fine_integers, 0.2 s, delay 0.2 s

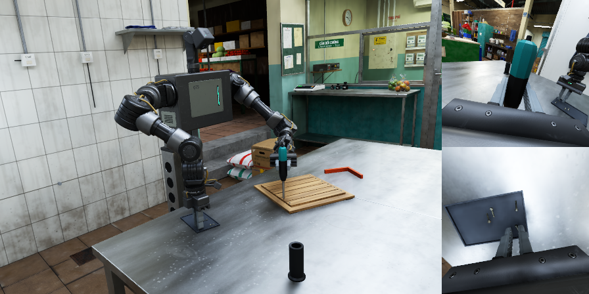R 499 -409 21, 1 0 -100, 98 -18 0, 13. L 625 -63 165, 57 -82 0, -82 -57 0, 32. Base. Camera 1369 -1083 588, -71 66 -25, 69 72 -7
49909,-40937,2096,24148,20062,81,1345,62495,-6257,16485,16399,-8561,16437,3195,0,0,0

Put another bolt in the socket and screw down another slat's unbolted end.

49428,-40936,1974,24154,20082,70,1344,62507,-6275,15772,16469,-8593,16375,45,0,-2,3
